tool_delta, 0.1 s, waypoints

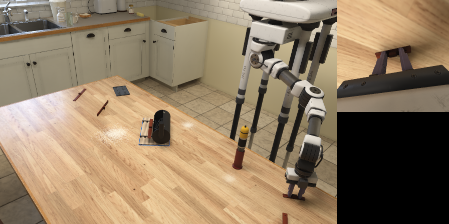R 565 874 857, 0 100 0, 98 0 -19, 30. Base. Camera 891, 2 50 87, 100 -4 0

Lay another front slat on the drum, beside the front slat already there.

R500500501500500499492
